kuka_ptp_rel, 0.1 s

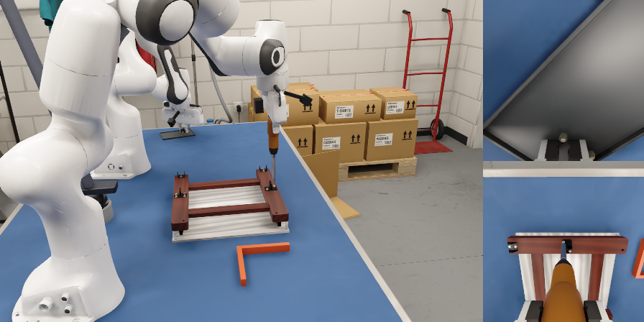R joints -22 24 63 115 -28 55 56, 531 -4 250, 3 0 -100, 0 -100 0, 35. L joints -84 25 14 146 -32 11 20, 252 747 15, 0 0 -100, -86 51 0, 8. Camera 319 -1138 618, 9 92 -38, 99 -11 -3

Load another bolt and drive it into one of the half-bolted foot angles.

R: PTP_REL {A1 -0.05, A2 -0.06, A3 0.06, A4 -0.02, A5 0.07, A6 0.06, A7 -0.05}
R: GRIP(0.0)
L: GRIP(8.9)
